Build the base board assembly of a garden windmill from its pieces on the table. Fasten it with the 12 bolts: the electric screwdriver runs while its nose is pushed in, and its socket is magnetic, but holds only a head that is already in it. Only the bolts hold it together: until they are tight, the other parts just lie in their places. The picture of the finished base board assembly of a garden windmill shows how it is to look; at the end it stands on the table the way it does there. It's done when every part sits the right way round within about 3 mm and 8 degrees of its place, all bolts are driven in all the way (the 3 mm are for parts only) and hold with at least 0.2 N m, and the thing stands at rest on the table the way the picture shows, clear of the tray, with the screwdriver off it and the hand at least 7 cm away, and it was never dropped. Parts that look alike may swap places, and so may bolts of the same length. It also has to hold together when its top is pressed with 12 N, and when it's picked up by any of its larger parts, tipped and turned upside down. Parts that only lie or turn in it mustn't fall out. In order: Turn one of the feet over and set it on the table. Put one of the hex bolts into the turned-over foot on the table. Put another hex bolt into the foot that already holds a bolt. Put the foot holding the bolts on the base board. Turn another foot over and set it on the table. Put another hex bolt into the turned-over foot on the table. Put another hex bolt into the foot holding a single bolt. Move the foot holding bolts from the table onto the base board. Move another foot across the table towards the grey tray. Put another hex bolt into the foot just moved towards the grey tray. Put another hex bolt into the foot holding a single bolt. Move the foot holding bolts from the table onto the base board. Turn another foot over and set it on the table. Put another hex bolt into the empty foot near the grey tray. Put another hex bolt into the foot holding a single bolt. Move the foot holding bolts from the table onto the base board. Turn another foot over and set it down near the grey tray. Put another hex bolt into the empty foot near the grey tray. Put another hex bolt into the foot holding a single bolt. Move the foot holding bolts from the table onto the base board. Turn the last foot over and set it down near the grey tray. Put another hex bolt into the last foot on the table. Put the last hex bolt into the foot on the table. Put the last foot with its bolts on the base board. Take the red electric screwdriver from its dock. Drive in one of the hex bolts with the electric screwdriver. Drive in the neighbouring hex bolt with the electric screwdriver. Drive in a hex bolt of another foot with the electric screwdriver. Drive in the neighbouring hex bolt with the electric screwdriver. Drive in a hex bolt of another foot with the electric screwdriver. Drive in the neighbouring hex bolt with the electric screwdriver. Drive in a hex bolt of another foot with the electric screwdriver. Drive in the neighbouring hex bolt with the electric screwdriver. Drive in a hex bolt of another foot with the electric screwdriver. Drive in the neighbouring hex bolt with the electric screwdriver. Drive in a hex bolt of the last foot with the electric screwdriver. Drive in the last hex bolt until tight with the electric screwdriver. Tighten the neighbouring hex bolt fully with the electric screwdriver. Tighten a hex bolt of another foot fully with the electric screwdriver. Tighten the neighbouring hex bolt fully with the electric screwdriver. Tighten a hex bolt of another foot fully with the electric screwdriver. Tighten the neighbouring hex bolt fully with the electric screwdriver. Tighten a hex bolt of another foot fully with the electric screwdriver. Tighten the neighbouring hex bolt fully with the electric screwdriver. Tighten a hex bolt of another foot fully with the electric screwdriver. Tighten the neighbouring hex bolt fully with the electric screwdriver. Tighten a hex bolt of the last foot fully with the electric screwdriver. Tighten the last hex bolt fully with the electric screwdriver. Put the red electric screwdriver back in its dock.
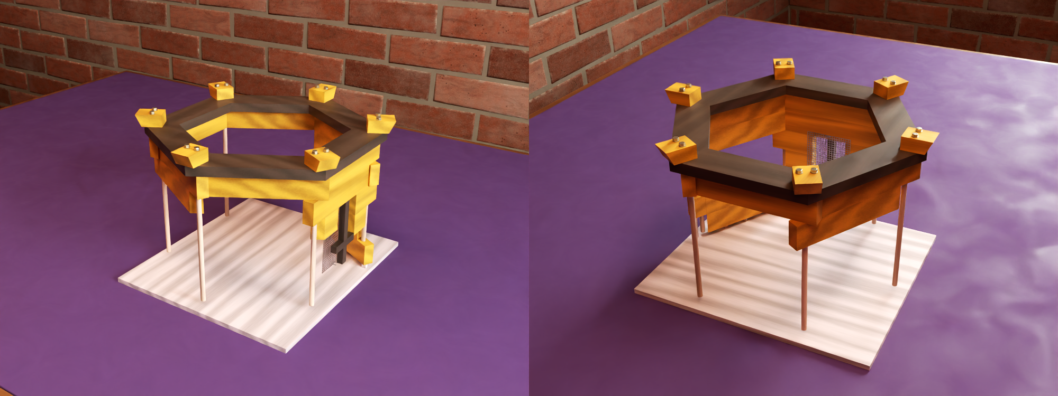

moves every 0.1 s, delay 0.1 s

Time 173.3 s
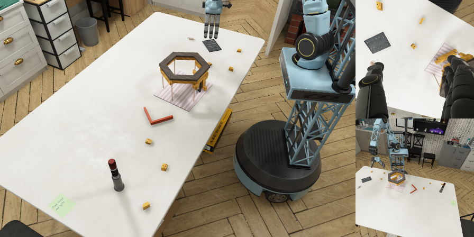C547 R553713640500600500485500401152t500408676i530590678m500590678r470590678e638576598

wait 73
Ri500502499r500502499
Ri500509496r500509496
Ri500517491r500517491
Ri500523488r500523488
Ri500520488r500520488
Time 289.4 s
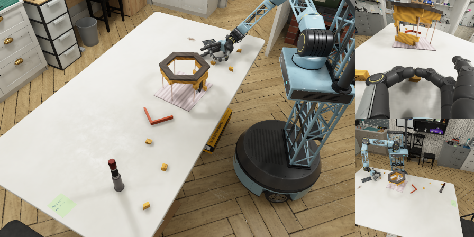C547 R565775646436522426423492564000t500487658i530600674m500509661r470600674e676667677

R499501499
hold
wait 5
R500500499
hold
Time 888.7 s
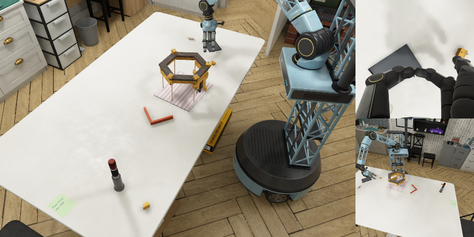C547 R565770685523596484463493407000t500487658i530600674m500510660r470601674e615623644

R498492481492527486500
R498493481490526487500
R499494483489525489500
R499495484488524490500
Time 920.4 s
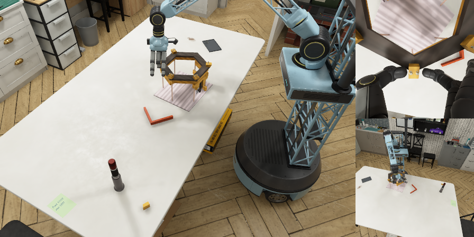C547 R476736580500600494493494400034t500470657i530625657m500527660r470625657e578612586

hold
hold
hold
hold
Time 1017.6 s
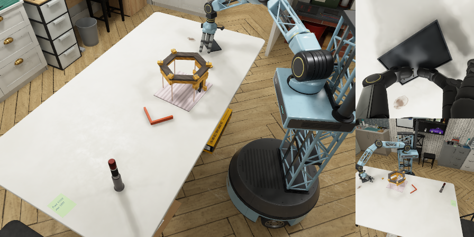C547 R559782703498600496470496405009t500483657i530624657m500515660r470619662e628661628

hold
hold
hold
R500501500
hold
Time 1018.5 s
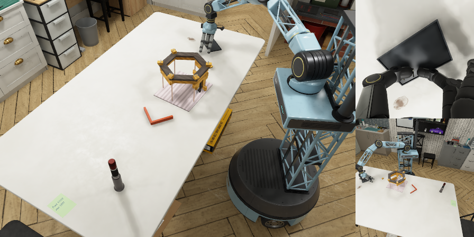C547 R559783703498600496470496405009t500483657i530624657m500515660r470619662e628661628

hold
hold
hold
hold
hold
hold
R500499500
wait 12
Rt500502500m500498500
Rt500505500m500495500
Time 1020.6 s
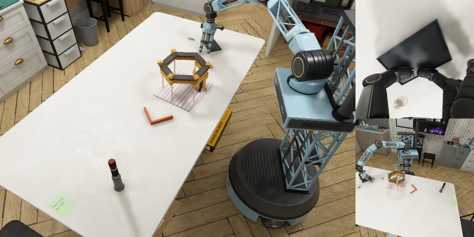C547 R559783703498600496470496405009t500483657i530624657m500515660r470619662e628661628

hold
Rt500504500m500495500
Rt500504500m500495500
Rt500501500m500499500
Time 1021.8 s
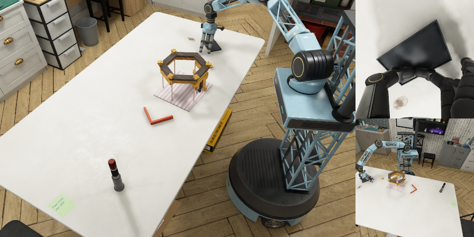C547 R559783703498600496470496405000t500487658i530614665m500509660r470616665e628660628

hold
Rt500503498
R500497500i500496502m500495498r500502498
R500494500t500504498i500494504r500501499
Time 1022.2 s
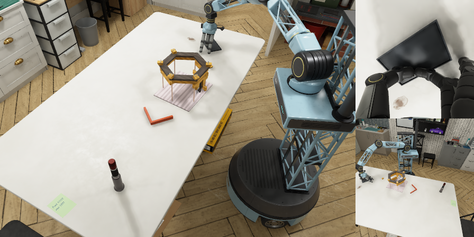C547 R559782703498600496470496405000t500487658i530611667m500509660r470613667e628660628

R500490499i500493504m500495497r500500499e503496500
R500488499i500494504r500501499
R500490500i500495503
hold
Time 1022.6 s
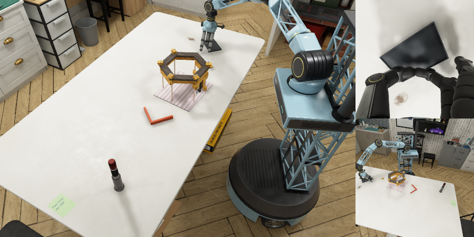C547 R559778703498600496470496405000t500487658i530603672m500509661r470607671e629658627

Ri500498501r500504497
Ri500498501
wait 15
Rt500504497
hold
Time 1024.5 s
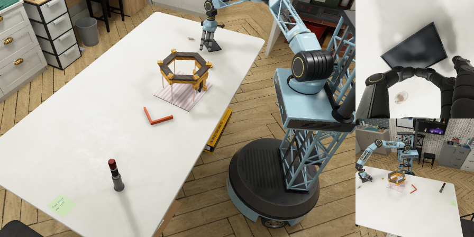C547 R559778703498600496470496405000t500487658i530600674m500509661r470606672e629658627

hold
hold
hold
hold
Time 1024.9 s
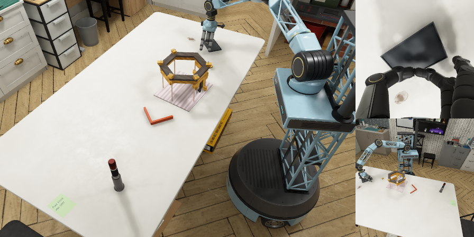C547 R559778703498600496470496405000t500487658i530600674m500510661r470606672e629658627

R500496497500501499500
R500492493500502498500
R499488483498508495500
R498487474496515491500
R497487468494521488500
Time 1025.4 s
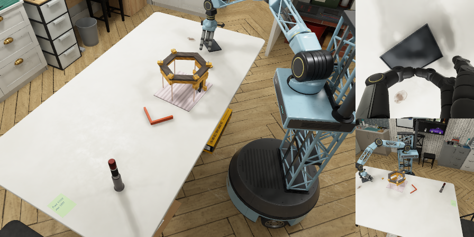C547 R560775699501600495465496406000t500487658i530600674m500510661r470606672e628654626

R498488465491525486500
R499489467489527486500
R499490470487528487500
R499491471486528488500e487519502
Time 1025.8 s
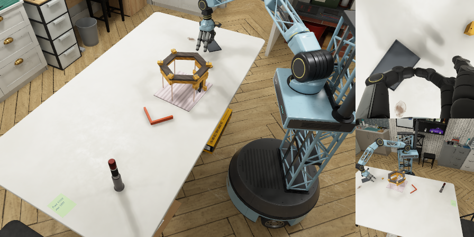C547 R559770686515597481435495424000t500487658i530600674m500510661r470606672e619651622

R500492472485527489500
R501493473484527491500
R501493474483526492500m500495498
R502493476483525494500
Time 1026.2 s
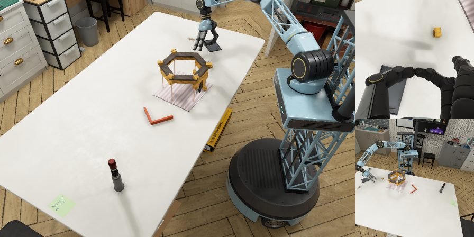C547 R558766673516588456410494456000t500487658i530600674m500510660r470606672e616657623

R502495478483525496500
R503494479484524498500
R503494479484524500500m500495497
R502494477484524501500
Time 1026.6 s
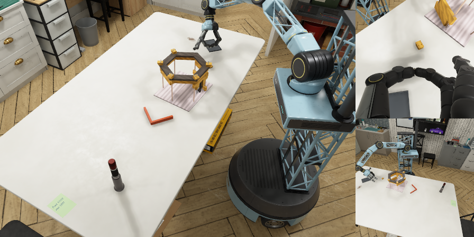C547 R559764663502575434401494491000t500487658i530600674m500510661r470606672e622661626

R502494476484524502500
R503495475484524504500e548497507
R503496473484524506500
R504498473485524507500
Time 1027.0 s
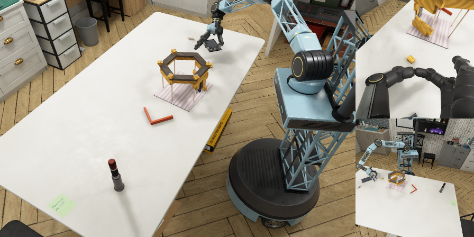C547 R559761653476560423404494526000t500487658i530600674m500510661r470606672e637659629

R502500473486524507500
R503506473487523508500
R503511472488523509500
R502520475490522510500
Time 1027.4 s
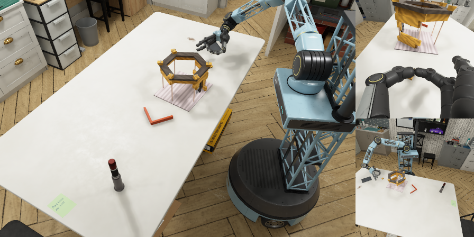C547 R559761642446541426418493557000t500487658i530600674m500510661r470606672e658658629

R502528481491521510500
R502529489493516507500
R502523496497509504500
R501513499
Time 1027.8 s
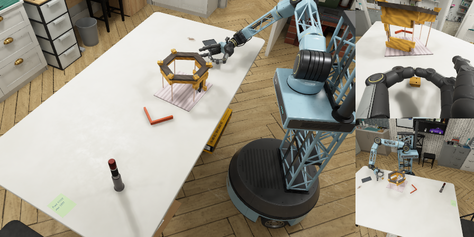C547 R559771634423524440437493578000t500487658i530600674m500510661r470606672e678670629

R500506500500501501500
hold
R500500500
hold
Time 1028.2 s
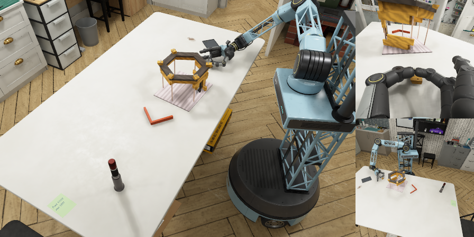C547 R559774634421522443440492579000t500487658i530600674m500510661r470606672e680674629

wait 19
R499500500
R497501500
R496501500500500499500
R494500501501500498500
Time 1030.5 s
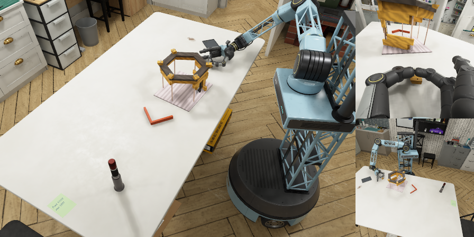C547 R559774634421522443440492580000t500487658i530600674m500510661r470606672e679674629

R494500501
R494501501501500499500
R496501501501501499500
R497501500
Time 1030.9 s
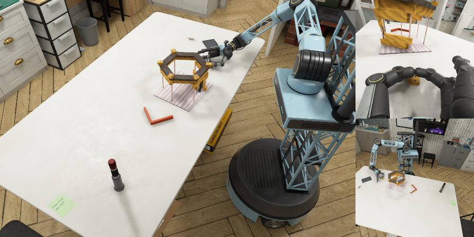C547 R556775634422525443440493579000t500487658i530600674m500510661r470606672e677673630

hold
R499502500
hold
hold
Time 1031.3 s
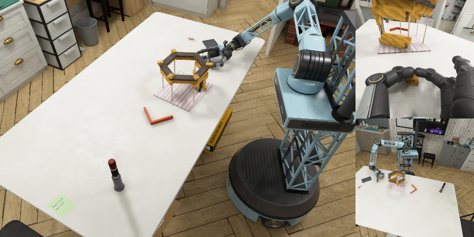C547 R555775634421525444440492580000t500487658i530600674m500510661r470606672e676673630

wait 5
R500501500
hold
R499501499
hold
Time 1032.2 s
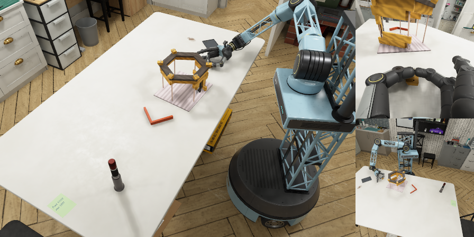C547 R555776634421525444440492580000t500487658i530600674m500510661r470606672e676674630

hold
hold
R500501500
hold
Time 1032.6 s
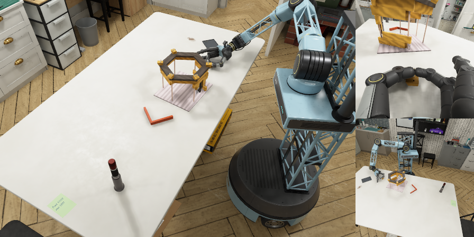C547 R555776634421525444440492580000t500487658i530600674m500510661r470606672e676674630

hold
R499500499t500503498
hold
hold
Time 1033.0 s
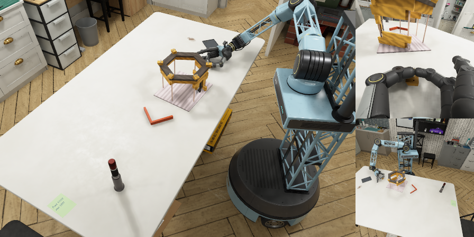C547 R555776634421525444440492580000t500487658i530600674m500509660r470606672e676674630

hold
hold
R499500500
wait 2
R500500499
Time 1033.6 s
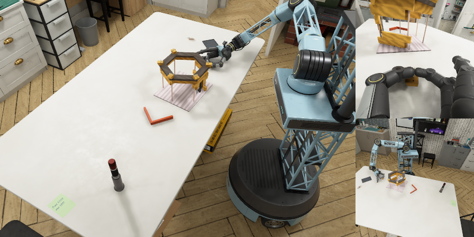C547 R554776634421525444440492580000t500487658i530600674m500509660r470606672e676674630

R501500499
hold
R501500501
R500500501
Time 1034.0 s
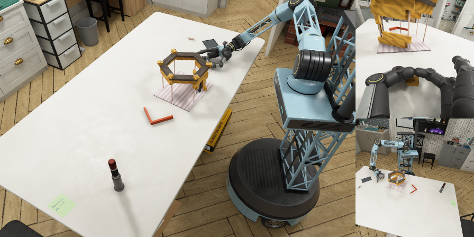C547 R555776634421525444440492580000t500487658i530600674m500509660r470606672e676674630

R499500500
hold
R499500499
R500500499
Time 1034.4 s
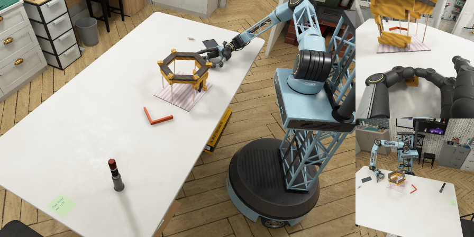C547 R555776634421525444440492580000t500487658i530600674m500509660r470606672e676674630

R501501500
R501501500
hold
hold
